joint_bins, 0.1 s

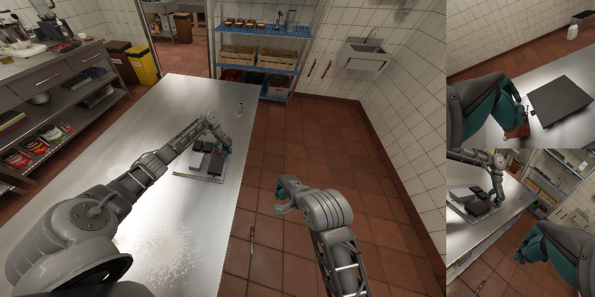R joints 46 9 -50 105 36 -88 18, 487 83 971, -2 1 -100, 70 71 0, 0, tips 14 65 113, 20 39 120, 5 37 118, -10 43 55. L joints 28 41 -7 66 70 -92 -56, 528 444 810, -26 -3 -96, -59 79 14, 2, tips 18 -35 107, 18 -60 108, 6 -43 74, -10 -40 66. Torso joints 329. Base. Head 50 51. Camera 209 58 1487, 40 48 -78, 76 -65 0

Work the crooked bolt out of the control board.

128 128 128 128 128 128 128 0 128 128 128 128 128 128 128 128 128 128 128 128 127 128 128 128 128 129 128 4 128 128 128 128 128 128 128 128 128 128 128 128 128 128 128 128 128 128
